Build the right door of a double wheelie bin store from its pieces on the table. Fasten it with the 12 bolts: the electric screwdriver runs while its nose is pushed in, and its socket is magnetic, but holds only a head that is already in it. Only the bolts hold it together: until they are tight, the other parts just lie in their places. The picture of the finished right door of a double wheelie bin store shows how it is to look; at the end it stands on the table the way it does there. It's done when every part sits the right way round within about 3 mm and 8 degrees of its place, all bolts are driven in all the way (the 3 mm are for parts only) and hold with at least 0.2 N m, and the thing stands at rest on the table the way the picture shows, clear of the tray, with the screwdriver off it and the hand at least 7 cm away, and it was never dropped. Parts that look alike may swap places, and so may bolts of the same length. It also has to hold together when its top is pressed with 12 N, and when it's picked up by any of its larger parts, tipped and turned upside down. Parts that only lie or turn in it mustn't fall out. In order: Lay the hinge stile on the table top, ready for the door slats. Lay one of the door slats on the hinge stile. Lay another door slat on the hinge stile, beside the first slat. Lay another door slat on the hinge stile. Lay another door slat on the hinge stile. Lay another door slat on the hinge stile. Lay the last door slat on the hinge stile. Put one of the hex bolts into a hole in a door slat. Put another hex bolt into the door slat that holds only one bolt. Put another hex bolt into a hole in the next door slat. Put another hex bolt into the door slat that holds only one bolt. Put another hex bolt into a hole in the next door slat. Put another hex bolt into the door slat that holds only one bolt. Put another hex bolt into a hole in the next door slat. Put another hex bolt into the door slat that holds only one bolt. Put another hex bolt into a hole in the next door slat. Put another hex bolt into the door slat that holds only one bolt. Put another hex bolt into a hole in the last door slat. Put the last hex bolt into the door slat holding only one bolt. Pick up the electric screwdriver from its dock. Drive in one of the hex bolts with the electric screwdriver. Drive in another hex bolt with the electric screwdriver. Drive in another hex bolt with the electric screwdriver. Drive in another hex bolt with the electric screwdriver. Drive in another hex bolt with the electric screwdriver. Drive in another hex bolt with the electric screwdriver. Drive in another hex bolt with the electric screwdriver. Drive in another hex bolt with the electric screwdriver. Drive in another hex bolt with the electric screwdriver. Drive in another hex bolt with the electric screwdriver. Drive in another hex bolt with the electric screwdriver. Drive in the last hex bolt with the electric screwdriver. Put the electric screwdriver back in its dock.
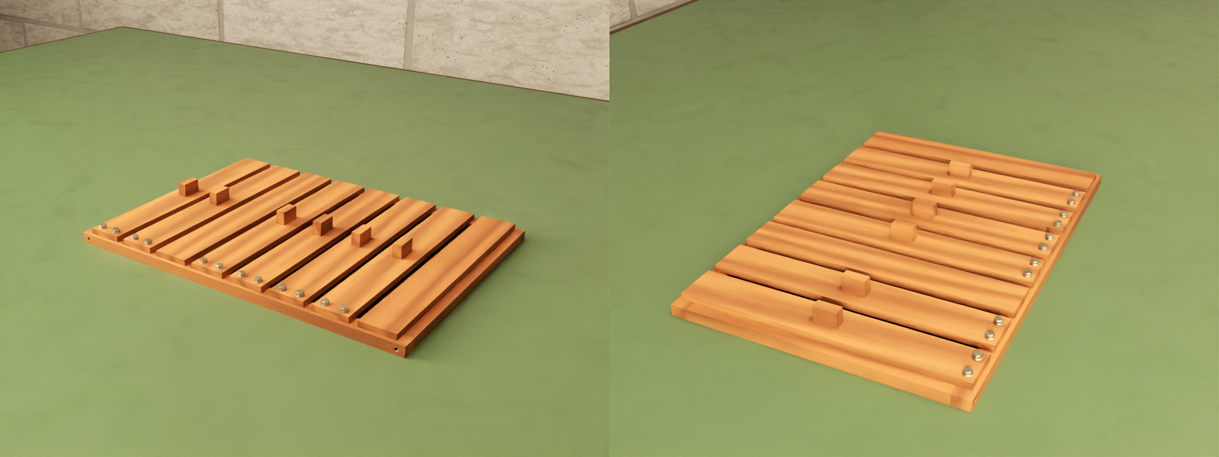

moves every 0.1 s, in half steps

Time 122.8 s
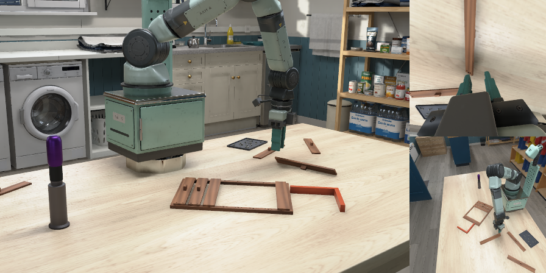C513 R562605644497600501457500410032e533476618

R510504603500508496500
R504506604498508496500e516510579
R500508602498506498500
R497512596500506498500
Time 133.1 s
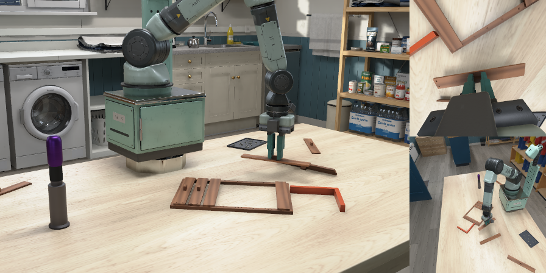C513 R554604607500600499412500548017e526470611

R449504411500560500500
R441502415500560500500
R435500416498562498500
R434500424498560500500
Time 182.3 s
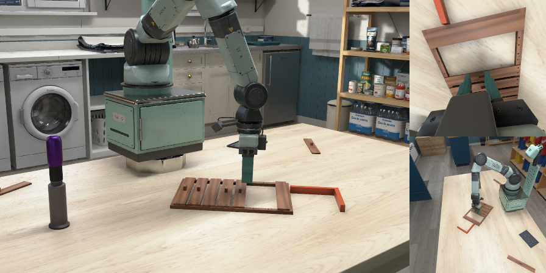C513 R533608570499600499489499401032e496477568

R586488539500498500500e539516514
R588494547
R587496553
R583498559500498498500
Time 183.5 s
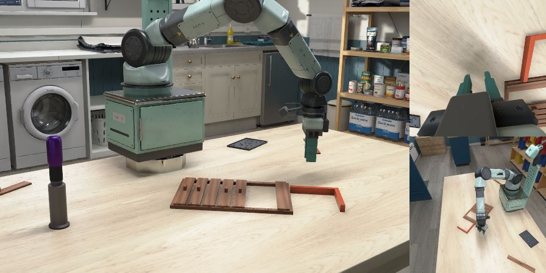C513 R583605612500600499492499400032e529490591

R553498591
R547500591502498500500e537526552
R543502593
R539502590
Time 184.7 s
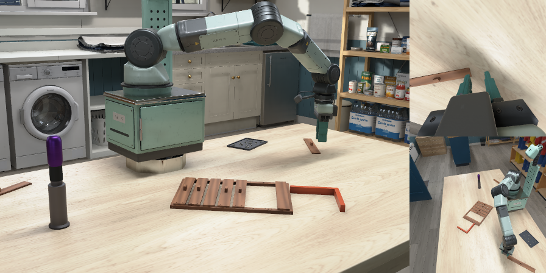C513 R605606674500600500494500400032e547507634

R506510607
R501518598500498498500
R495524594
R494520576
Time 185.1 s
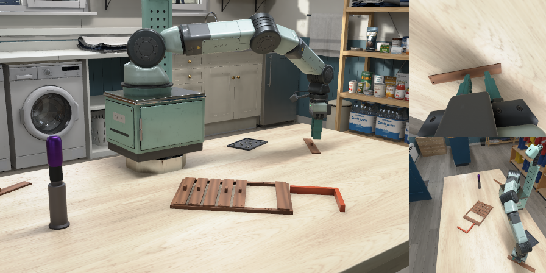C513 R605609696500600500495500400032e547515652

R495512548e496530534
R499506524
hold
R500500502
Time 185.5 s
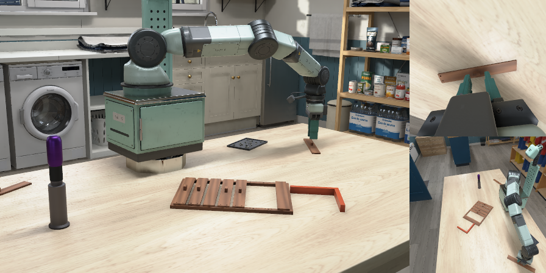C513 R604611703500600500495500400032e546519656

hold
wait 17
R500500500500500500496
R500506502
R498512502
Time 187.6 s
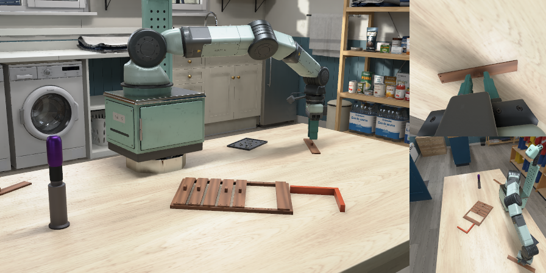C513 R604612703500600500495500400028e546519657

R498520502
R500526502
R500524502
R500518500
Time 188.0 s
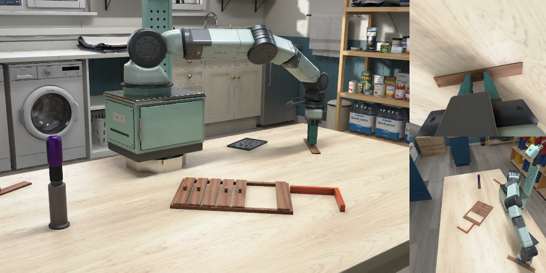C513 R604617704500600500495500400028e546523658

R500508500
hold
R500500502
R500500500500500500494
R500500500
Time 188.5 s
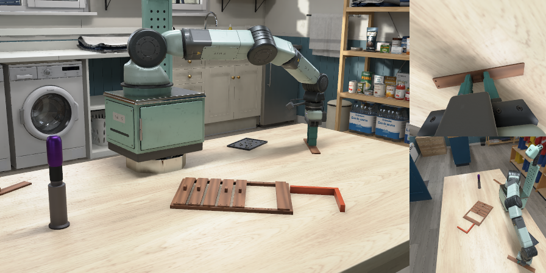C513 R604617704500600500495500400028e546524658

hold
R500500500500500500494
hold
R500500500500500500494
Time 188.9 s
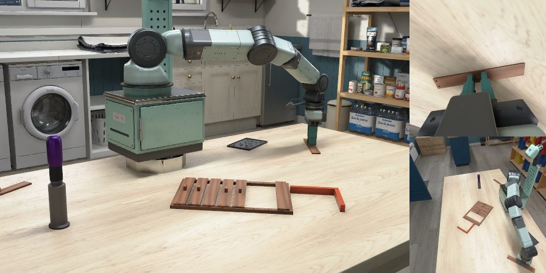C513 R604617704500600500495500400017e546524658

hold
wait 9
R500496500
R500488500
R498476496500502500500
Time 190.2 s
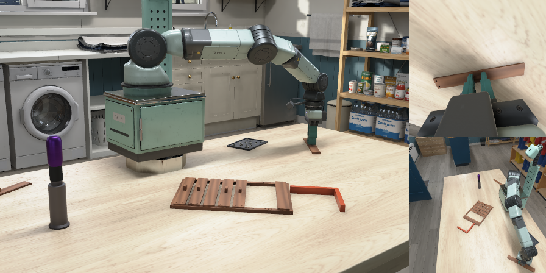C513 R604616704500600500495500400017e546523658

R494466492500506500500
R487462477500516500500
R478462455500526502500
R468468434500538502500
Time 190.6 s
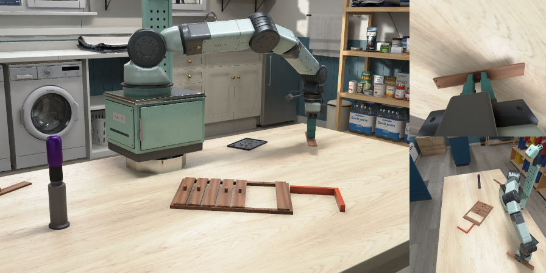C513 R601608698501600500483500401017e546511651

R460478422500546500500
R457486413500550500500e488432433
R451494409500554502500
R449500407500554502500
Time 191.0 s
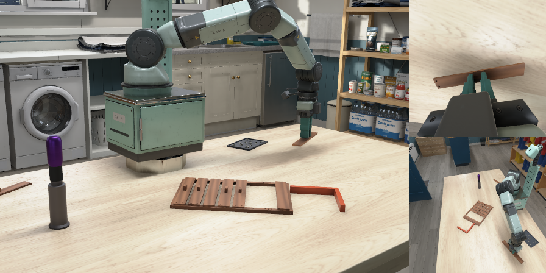C513 R592605680501600500448500414017e544496637

R449500409500554500500
R451500411500556500500
R457500413500556502500
R459500410500558502500
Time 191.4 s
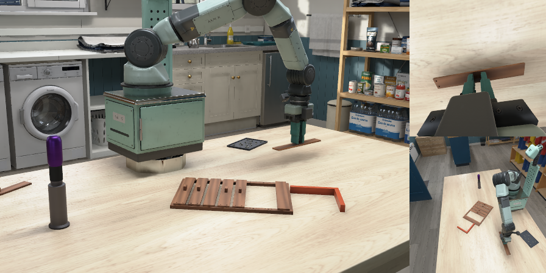C513 R581605660500600500417500444017e539484629

R461498412500558500500
R457496409500560500500e476466463
R453496409500560500500
R453498409500560500500
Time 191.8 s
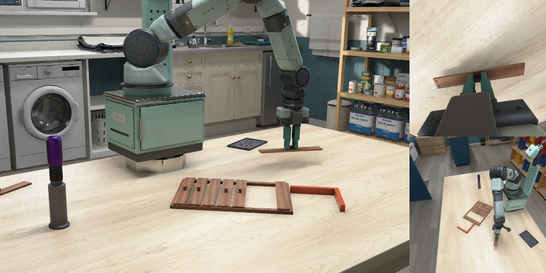C513 R572605640501600500401501485017e533477621

R457500411500562500500
R459502414500562502500
R455500413500560502500
R455498411498562500500
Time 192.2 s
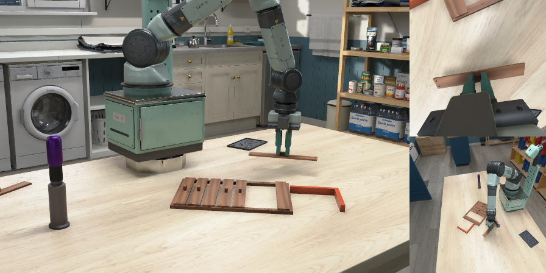C513 R562605621500600500405500532017e529472614

R457500411498562500500
R459502412500562500500
R461500414500560500500
R459498412500562500500e471496446
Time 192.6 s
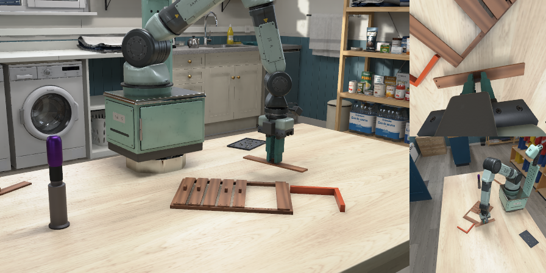C513 R553605601500600500430500572017e524470605

R453498415500562500500
R452500419500562500500
R455502415500562500500
R459508418500560500500
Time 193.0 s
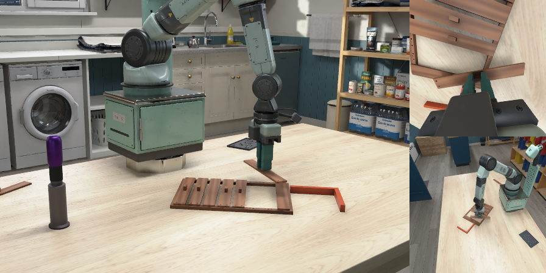C513 R543605582500600500471500596017e517470594

R458514420500558502500
R464520434498548502500
R477524451498534500500
R488522471500520500500
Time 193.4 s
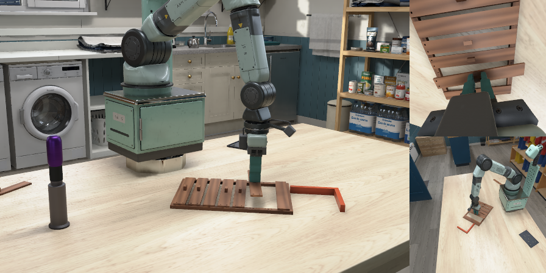C513 R536609568499600500508500600017e514474586

R495518486
R500512498
hold
hold
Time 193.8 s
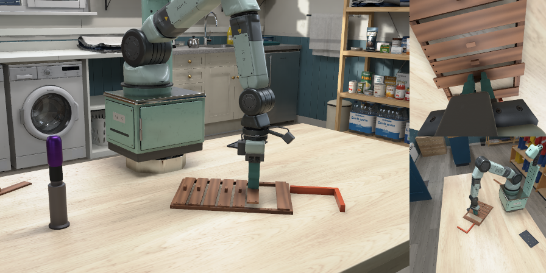C513 R535612566499600500511500599017e515476584

hold
R500500500
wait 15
R502506498500500498500
R502510498
R502512498
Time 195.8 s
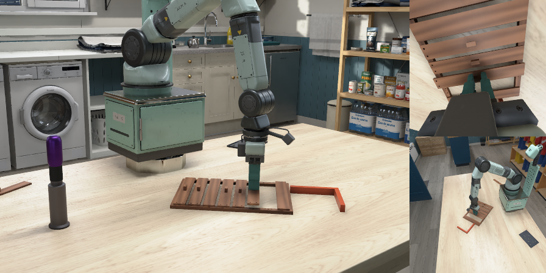C513 R535613566500600500511500599017e515477583

R504512498500502498500
R502510498
R500506498500500500500
R500504500
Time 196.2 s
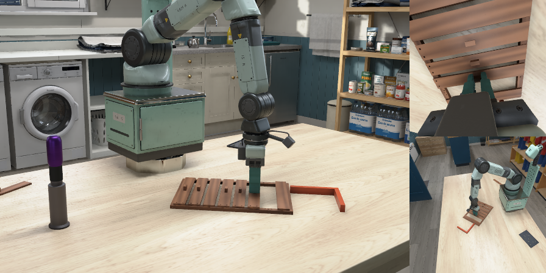C513 R536615566501600500512500599017e515479582

R500506500
hold
hold
hold
hold
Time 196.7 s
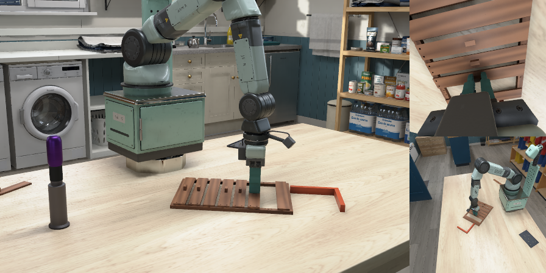C513 R536615566501600500512500599017e515479582

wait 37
R500500500
hold
hold
R500502500
hold
R500504500
hold
R498506500
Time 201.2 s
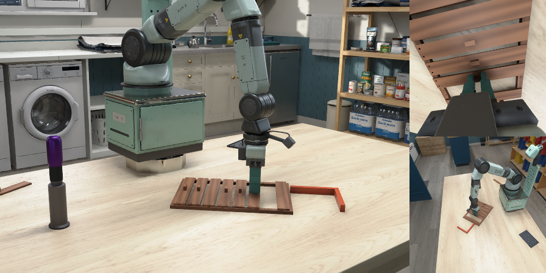C513 R536615566501600500512500599017e515479582

hold
hold
hold
hold
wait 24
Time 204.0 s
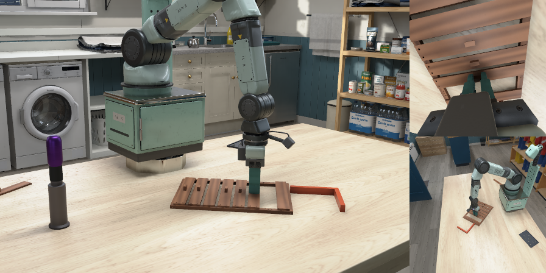C513 R536615566501600500511500599017e515479582

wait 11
R500502500
hold
R500500500500500500514
R500500500500500500511
hold
hold
hold
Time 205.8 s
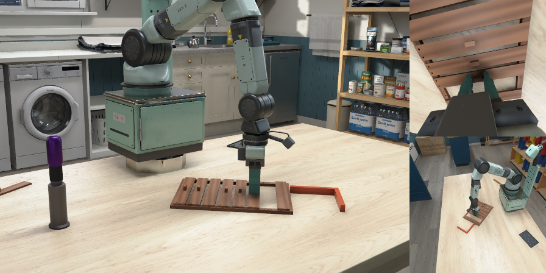C513 R536615566501600500511500599028e515479582

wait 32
R500496498
R500490498
R496480498
R490470497
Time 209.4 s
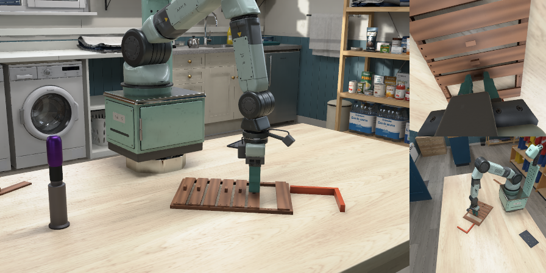C513 R535613566501600500511500599028e514477582

R473468488500502500504
R449474479500504500500
R428484470500504500500
R412490465500506500500
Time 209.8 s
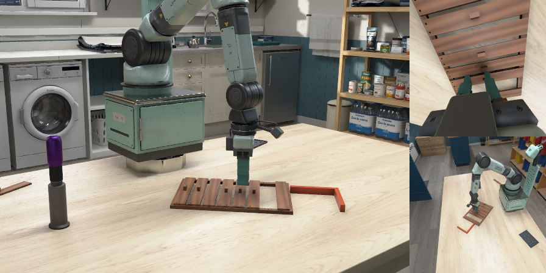C513 R525607561501600500514500599032e506472580

R406492467500506500500
R403494473500506502500
R405496477500506502500
R405498481500506500500
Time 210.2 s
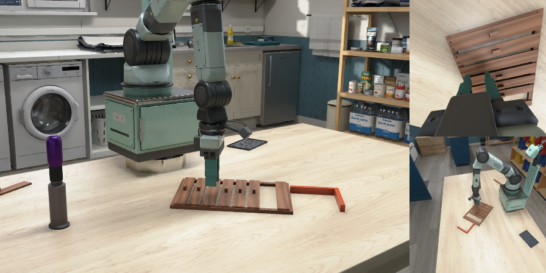C513 R504606555501600500518500598032e492469572

R403500485500506500500
R398498488500508500500
R400498488500508500500
R400498488500506502500
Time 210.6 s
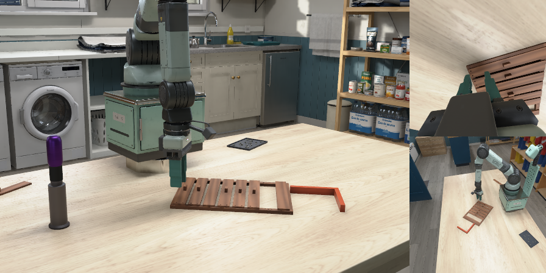C513 R482605552501600500524500597032e475467567

R402500491500506502500
R398502494500508500500
R398504498500508500500
R400502498502508502500
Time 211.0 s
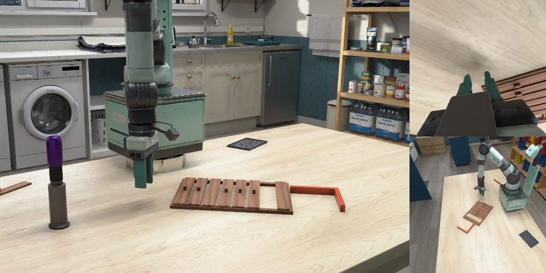C513 R460606550501600500529500596032e457467564

R400500500502508502500
R402500505500506500500
R400500504498508500500
R402500503500508500500e413504521
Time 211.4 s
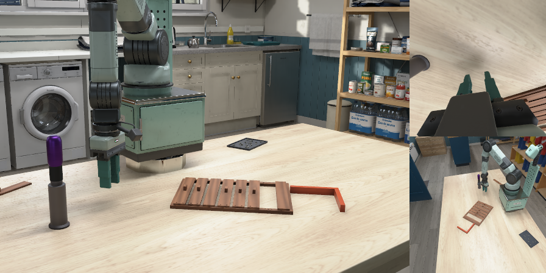C513 R439606550501600500534500594032e439468566

R398500504500506500500
R395500508500506502500
R397500510500506502500
R397500510500506500500
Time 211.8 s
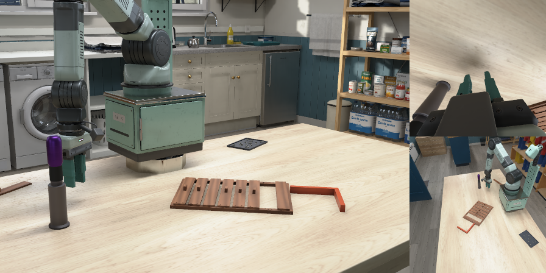C513 R416606552500600500539500592032e420469573

R397502514500506500500e417512545
R395502518500506500500
R396500524500506500500
R400496528500506502500
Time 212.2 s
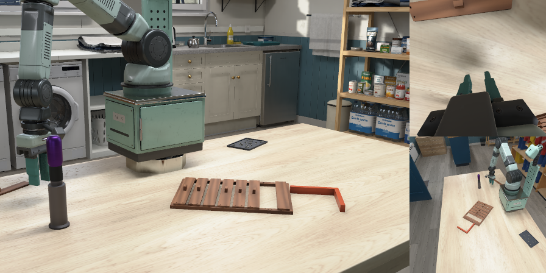C513 R392606556501600500543500590032e403472584

R408500531500506502500
R408508537500506500500
R414516537500506500500e443528549
R418520537
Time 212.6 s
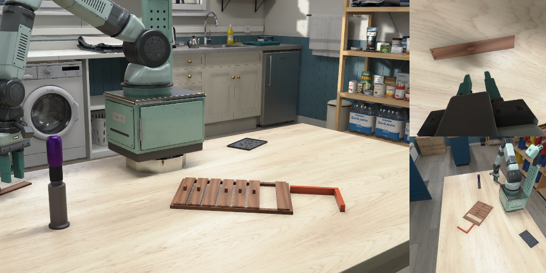C513 R372608563500600500547500588032e391476594

R432518532500504500500
R451514525
R471510514500502502500
R490504505
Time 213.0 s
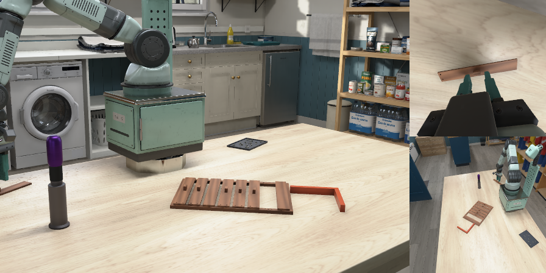C513 R361611569500600500549500587032e384481600

hold
hold
hold
hold
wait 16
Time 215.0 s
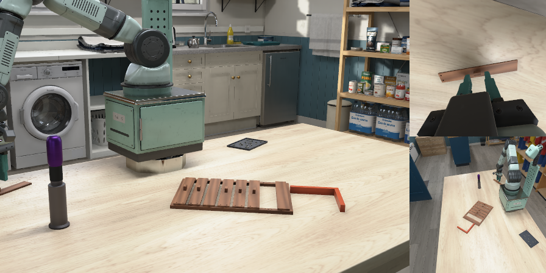C513 R361611569500600500549500587032e385481600

R500504500500500500496
R500510498
R500516498
R500524498500502500500
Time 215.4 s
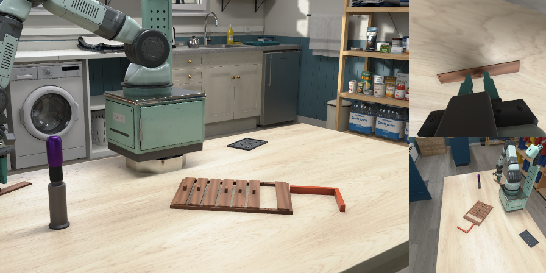C513 R361613568500600500549500587028e384482599

R500528498
R500522498
R500512498
R500506500
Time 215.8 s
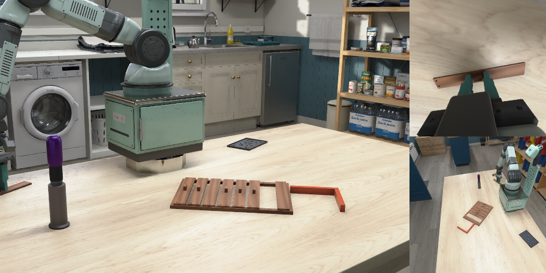C513 R361618568500600500549500587028e383486597

hold
R500500500500500500494
hold
hold
R500500500500500500494
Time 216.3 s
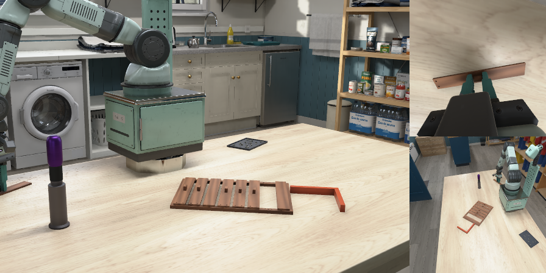C513 R361618568500600500549500587022e383486597

hold
R498500500500500500494
hold
R500500500
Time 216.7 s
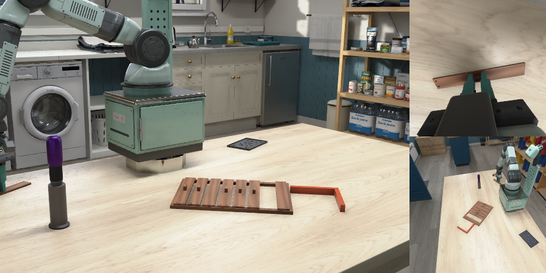C513 R361618568500600500549500587017e383486597

hold
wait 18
R500494500
R500488500
R504474498500496500500
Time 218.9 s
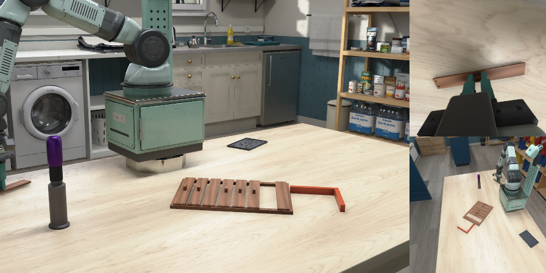C513 R361616568500600500549500587017e383485597

R510458497500492500500
R523442489502482500500
R535434480504468502500e532446506
R546432473506456502500
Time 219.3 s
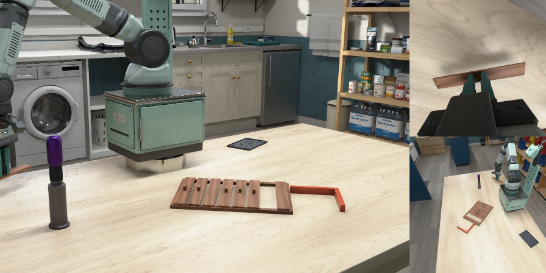C513 R367603565498600502533499595017e389476599

R550436471506448502500
R556438469506442502500
R560448473508442502500
R561458475508440502500
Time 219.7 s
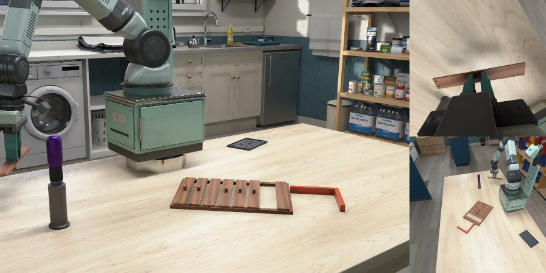C513 R380590559494600505489494599017e399465598

R561470475508438502500e533476492
R561484477508440502500
R561494479508440502500
R561498479510438501500
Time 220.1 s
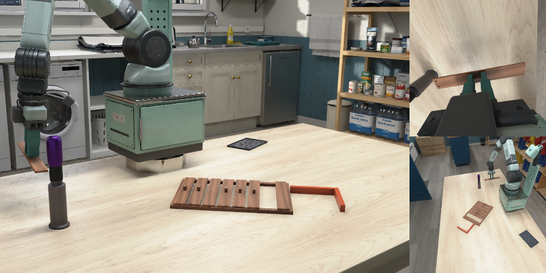C513 R393587554489599507445488583017e406461594

R561496481510440501500e521498481
R563498483508440500500
R557502483508440500500
R557502485510438501500
